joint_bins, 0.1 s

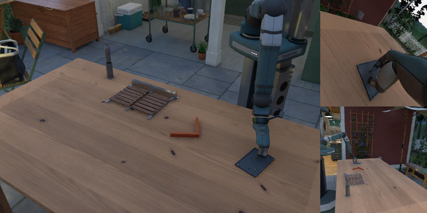R joints -50 64 103 -25 7, 405 446 12, -3 8 -100, 71 71 3, 0, tips 18 38 106, 20 50 108, 6 45 63. Torso joints 711. Base. Camera 1239 1015 880, -43 -71 -55, -85 52 -1

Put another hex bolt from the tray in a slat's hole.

128 126 130 129 128 0 128 128 128 128 128 128 128 128 128 128 128 128 128
